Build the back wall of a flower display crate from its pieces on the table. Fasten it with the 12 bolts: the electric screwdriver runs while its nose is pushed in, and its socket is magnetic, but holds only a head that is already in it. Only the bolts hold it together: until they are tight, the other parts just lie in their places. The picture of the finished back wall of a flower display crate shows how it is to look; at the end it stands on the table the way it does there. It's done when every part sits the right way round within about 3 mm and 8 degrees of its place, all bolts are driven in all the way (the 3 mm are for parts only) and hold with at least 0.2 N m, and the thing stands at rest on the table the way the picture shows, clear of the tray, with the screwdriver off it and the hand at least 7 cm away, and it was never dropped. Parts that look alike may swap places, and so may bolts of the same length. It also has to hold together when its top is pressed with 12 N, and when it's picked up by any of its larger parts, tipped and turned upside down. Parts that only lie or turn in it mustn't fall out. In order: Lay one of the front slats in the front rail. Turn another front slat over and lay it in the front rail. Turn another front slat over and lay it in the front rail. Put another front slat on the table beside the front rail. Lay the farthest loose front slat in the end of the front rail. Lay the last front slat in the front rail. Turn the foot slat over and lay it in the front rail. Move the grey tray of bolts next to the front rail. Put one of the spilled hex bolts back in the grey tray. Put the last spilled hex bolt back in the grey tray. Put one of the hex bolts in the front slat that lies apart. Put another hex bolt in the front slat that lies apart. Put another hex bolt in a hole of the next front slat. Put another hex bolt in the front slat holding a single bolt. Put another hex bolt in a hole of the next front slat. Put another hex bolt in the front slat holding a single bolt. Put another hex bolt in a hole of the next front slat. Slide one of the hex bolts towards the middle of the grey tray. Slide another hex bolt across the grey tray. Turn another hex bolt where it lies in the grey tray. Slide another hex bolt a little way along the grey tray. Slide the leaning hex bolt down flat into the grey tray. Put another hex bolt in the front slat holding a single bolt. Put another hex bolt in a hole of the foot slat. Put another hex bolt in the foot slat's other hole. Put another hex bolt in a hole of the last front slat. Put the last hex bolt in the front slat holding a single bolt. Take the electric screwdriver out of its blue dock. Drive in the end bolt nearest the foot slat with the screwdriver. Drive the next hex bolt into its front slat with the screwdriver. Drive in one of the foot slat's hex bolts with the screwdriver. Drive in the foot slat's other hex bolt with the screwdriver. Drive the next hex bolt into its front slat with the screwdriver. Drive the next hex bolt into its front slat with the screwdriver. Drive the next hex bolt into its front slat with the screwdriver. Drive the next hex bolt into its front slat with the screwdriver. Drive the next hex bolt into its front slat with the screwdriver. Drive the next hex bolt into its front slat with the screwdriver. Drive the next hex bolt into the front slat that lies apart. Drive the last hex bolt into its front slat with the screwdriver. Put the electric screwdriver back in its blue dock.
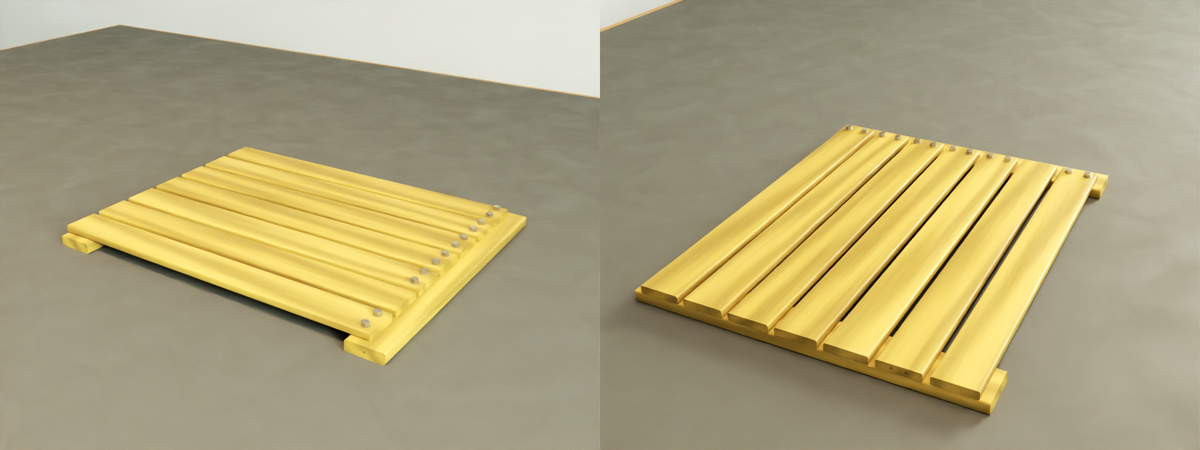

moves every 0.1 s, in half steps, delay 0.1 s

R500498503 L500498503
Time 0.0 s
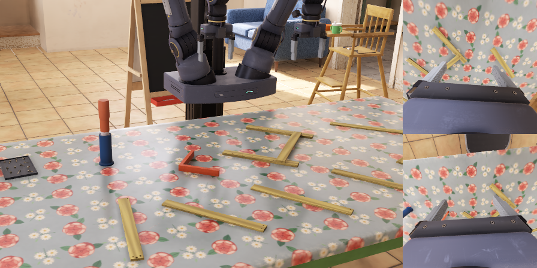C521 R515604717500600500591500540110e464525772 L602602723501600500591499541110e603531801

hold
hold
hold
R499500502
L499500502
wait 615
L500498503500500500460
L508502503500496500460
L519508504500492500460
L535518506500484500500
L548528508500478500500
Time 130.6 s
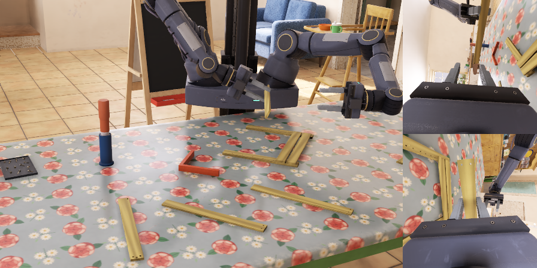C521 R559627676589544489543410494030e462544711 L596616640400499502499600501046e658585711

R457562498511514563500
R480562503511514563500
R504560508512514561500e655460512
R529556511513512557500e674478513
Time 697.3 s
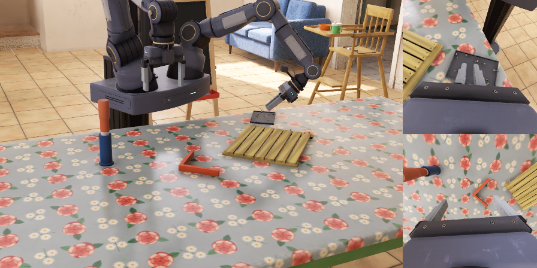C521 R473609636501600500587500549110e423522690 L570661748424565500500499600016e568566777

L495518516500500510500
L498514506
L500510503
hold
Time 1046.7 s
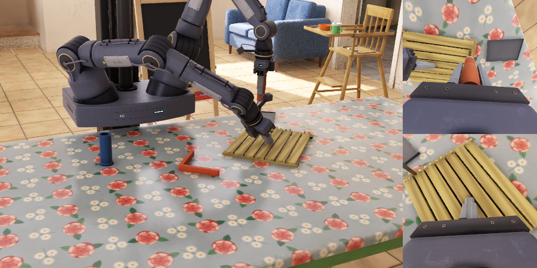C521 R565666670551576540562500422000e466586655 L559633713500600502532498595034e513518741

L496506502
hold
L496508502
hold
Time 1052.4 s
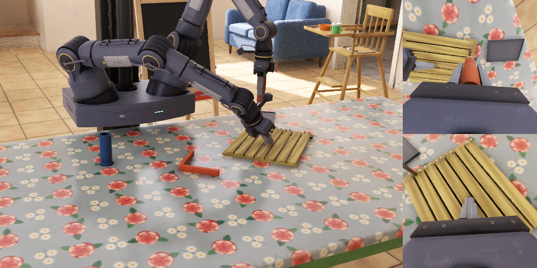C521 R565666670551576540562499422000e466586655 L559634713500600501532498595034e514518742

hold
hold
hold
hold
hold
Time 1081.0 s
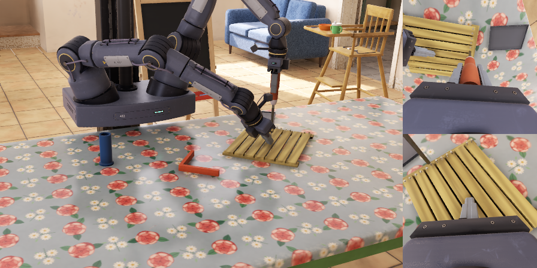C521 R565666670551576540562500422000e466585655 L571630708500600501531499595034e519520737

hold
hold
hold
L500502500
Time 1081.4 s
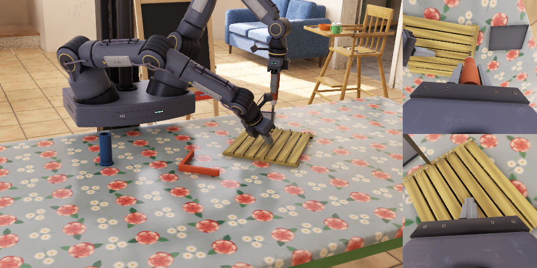C521 R565666670551576540562500422000e466585655 L571631708500600501531499595034e519520737

L500508500
L500510500
L497510500
L499510502
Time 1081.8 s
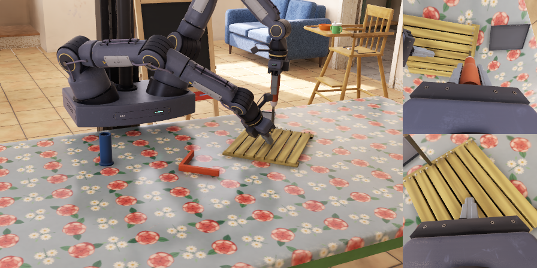C521 R565666670551576540562500422000e466585655 L571632708500600501531499595034e520521736

L497506500
hold
L497506500
L497508500
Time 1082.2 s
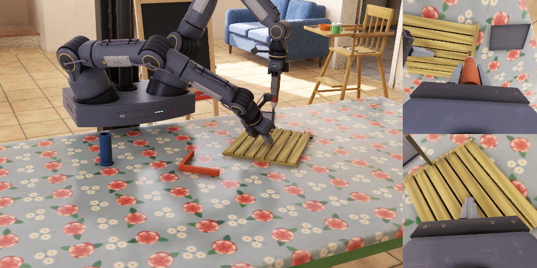C521 R565666670551576540562499422000e466585655 L571633708500600501531499595034e521521735

hold
L497506500
hold
L497508500
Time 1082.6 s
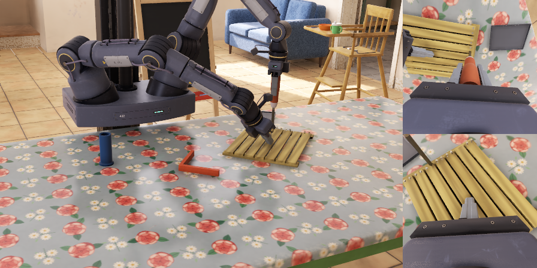C521 R565666670551576540562499422000e466586655 L571633708500600502531499595034e521521735

hold
hold
hold
hold
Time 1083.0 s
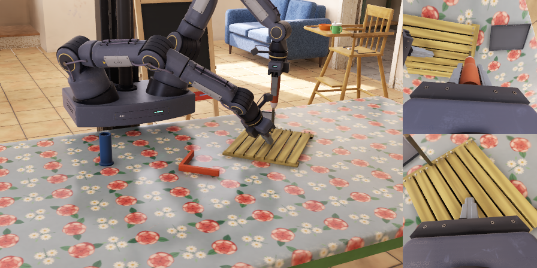C521 R565666670551576540562499422000e466586655 L571633708500600502531498595034e521521735

hold
hold
hold
hold
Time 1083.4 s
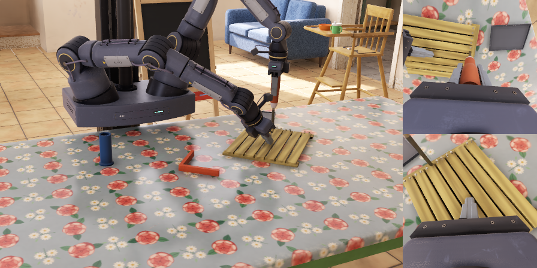C521 R565666670551576540562500422000e466586655 L572633708500600502531498595034e521521735

hold
L496506502
L496508502
hold
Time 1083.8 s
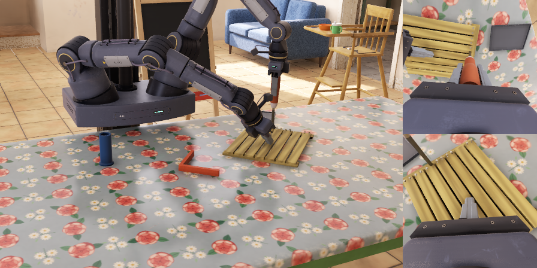C521 R565666670551576540562500422000e466586655 L571633708500600502531499595034e521521735

hold
hold
hold
L497508500
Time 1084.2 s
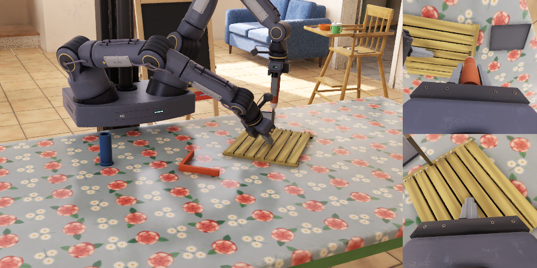C521 R565666670551576540562500422000e466586655 L571634708500600501531499595034e521521735

hold
hold
hold
hold
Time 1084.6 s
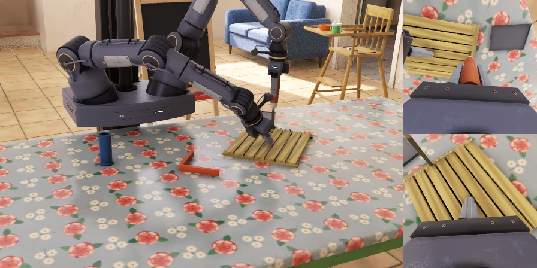C521 R565666670551576540562500422000e466586655 L572634708500600502531498595034e521521734

L496508502
hold
hold
L497508500
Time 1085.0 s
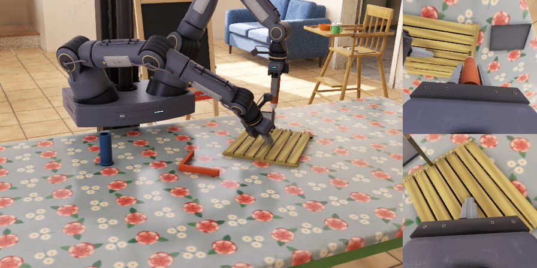C521 R565666670551576540562500422000e466586655 L571634708500600501531499595034e521521734

hold
hold
hold
L496508502
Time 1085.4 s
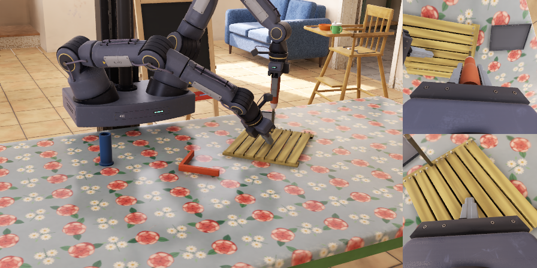C521 R565666670551576540562500422000e466586655 L572634708500600502531498595034e521522734

hold
hold
L497508500
hold
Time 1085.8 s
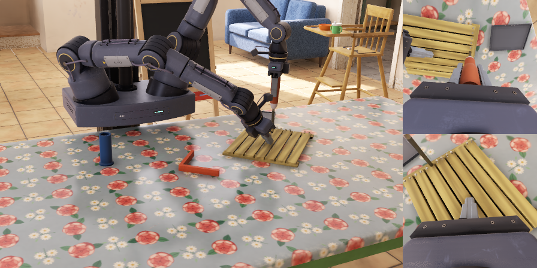C521 R565666670551576540562500422000e466586655 L571634708500600501531499595034e521522734

hold
L496508502
hold
hold
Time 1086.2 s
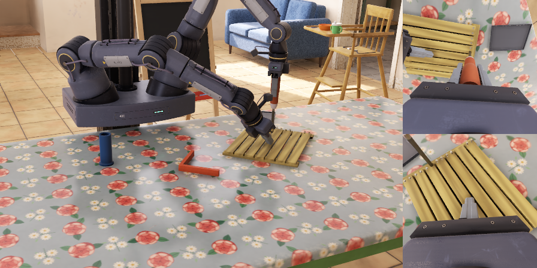C521 R565666670551576540562500422000e466586655 L571634708500600501530499595034e521522734

L497508500
hold
hold
hold
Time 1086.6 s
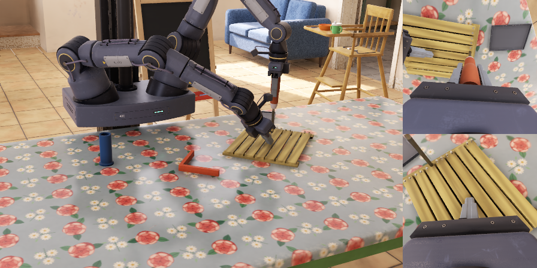C521 R565666670551576540562499422000e466586655 L572634708500600502531499595034e521522734

hold
hold
hold
hold
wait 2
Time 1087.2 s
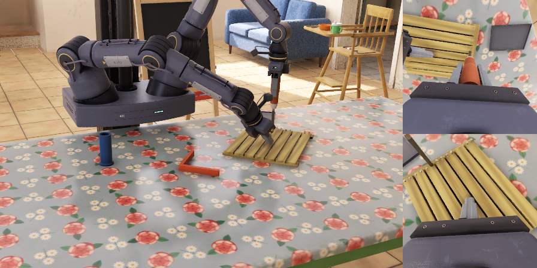C521 R565666670551576540562499422000e466586655 L572634708500600502531499595034e521522734

hold
hold
hold
hold
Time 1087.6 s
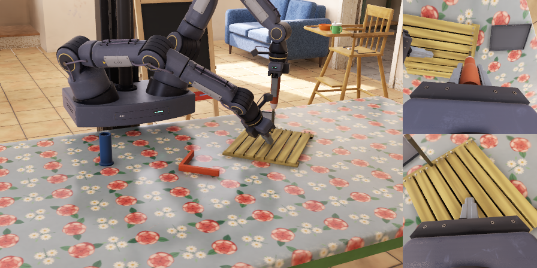C521 R565666670551576540562499422000e466586655 L572634708500600502531499595034e521522734

hold
hold
hold
hold
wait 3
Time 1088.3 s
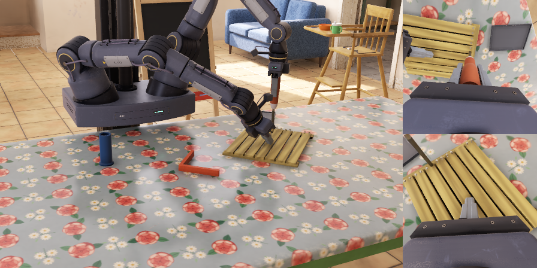C521 R565666670551576540562499422000e466586655 L572634708500600502531499595034e521522734

hold
hold
hold
hold
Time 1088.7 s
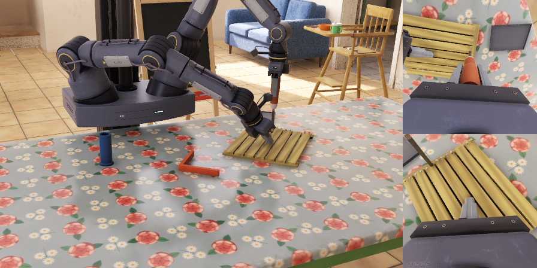C521 R565666670551576540562499422000e466586655 L572634708500600502531499595034e521522734

hold
hold
hold
L497504500
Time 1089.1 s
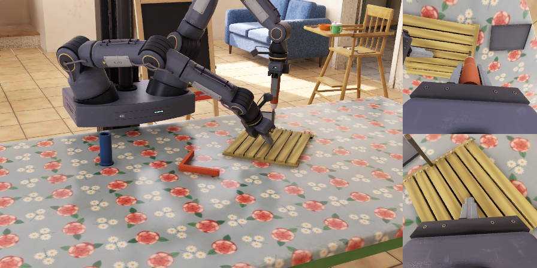C521 R565666670551576540562499422000e466586655 L572634708500600502531499595034e521522734

L497498500
L499486502
L500474500
L508474496498500499500
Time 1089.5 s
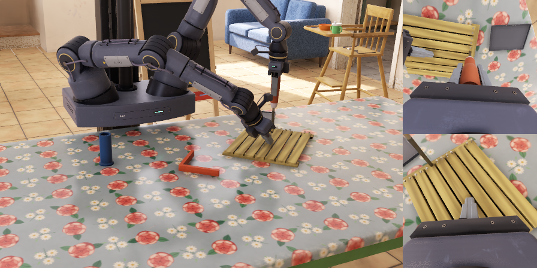C521 R565666670551576540562500422000e466586655 L572633708500600502531499595034e521521735

L519482491
L520494490
L511500495
L503500500
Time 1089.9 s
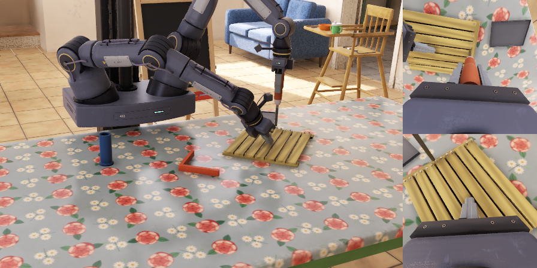C521 R565666670551576540562500422000e466585655 L575630707500600501531499595034e521521734

hold
hold
hold
hold
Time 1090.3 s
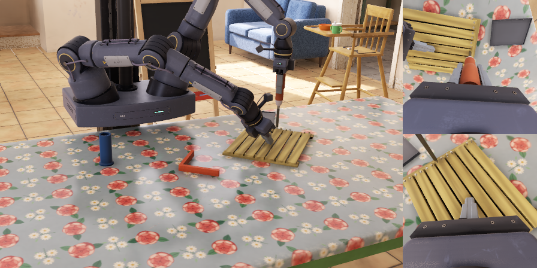C521 R565666670551576540562500422000e466585655 L576630707500600501531499595034e522522734

hold
hold
L497500500
L498506503
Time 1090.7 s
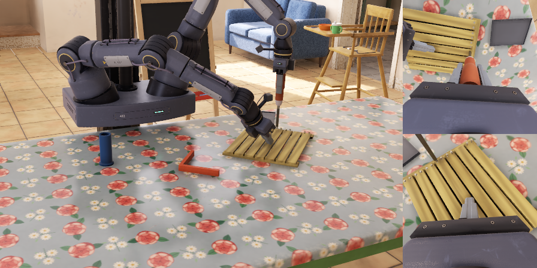C521 R565666670551576540562500422000e466585655 L576630707500600501531499595034e522522734

L498510503
L499510502
L497512500
hold
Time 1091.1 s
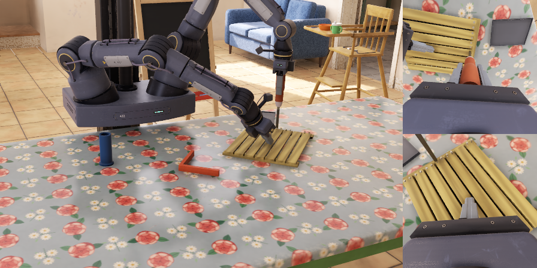C521 R565666670551576540562499422000e466585655 L576632707500600501531499595034e522522733

hold
hold
L497506500
L497508500
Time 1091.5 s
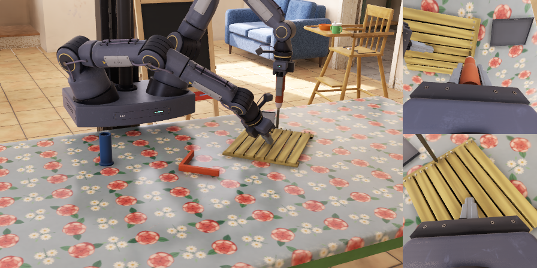C521 R565666670551576540562499422000e466585655 L576633707500600501531499595034e523522733

hold
hold
L496506502
L496508502
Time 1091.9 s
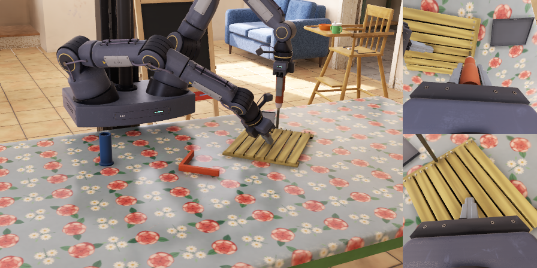C521 R565666670551576540562499422000e466586655 L576633707500600501531499595034e523523733

hold
L497508500
hold
hold
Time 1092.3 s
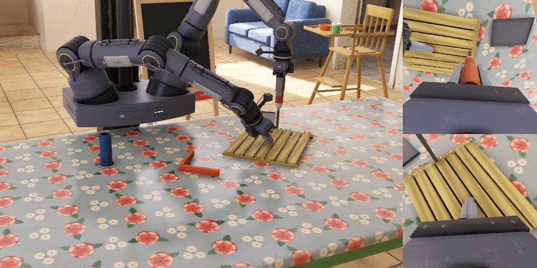C521 R565666670551576540562499422000e466586655 L576633707500600501531499595034e523523733

hold
hold
hold
Le506504505
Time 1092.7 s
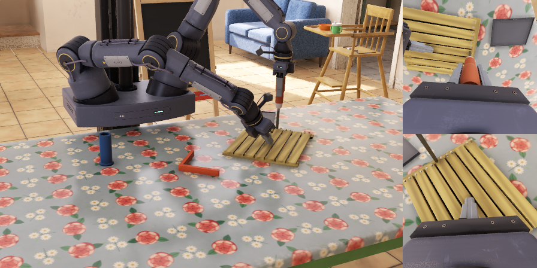C521 R565666670551576540562499422000e466586655 L576633707500600501531499595034e523523732

hold
L496508502
hold
hold
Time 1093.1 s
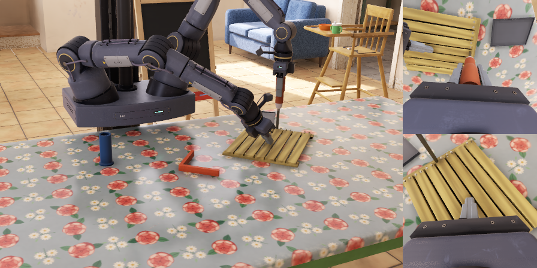C521 R565666670551576540562499422000e466586655 L576633707500600501531499595034e524523733

L497508500
hold
hold
L496510502
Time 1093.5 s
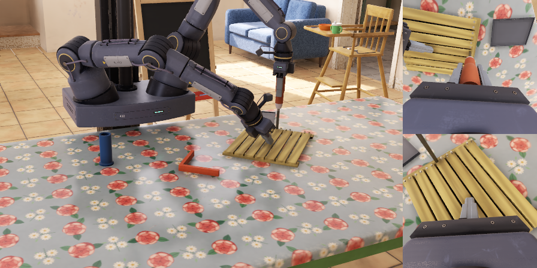C521 R565666670551576540562499422000e466586655 L576634707500600501531499595034e524523733

hold
L496508502
hold
hold
